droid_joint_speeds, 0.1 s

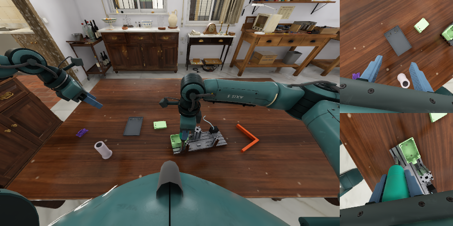R joints 84 28 -87 113 -94 92 0, 378 -60 183, 0 0 -100, 100 -9 0, 36. L joints 138 66 -142 106 -67 55 -18, 481 313 258, 30 -30 -90, -71 -71 0, 60. Torso joints 391. Base. Head 0 45. Camera 111 0 562, 71 0 -71, 0 -100 0

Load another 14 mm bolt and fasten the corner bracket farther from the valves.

[-0.01, 0.00, -0.01, 0.00, -0.02, -0.01, 0.00, 1.00, 0.00, 0.00, 0.00, 0.00, 0.00, 0.00, 0.00, 0.45, 0.000, 0.000, 0.000, 0.00, 0.00, 0.00]
